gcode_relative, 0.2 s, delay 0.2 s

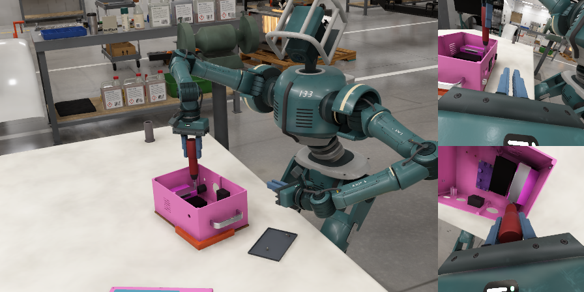R 456 -130 192, 2 2 -100, 49 -87 -1, 34. L 354 136 136, -9 -99 -9, -100 9 -1, 9. Base. Camera 1348 1114 833, -58 -72 -38, -76 64 -5

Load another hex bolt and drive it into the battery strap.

T1 G91 G1 X-0.2 Y0.7 Z0.5 A0.0 B0.0 C0.0 S0.3
T2 G91 G1 X0.0 Y0.0 Z0.0 A0.0 B0.0 C0.0 S9.3
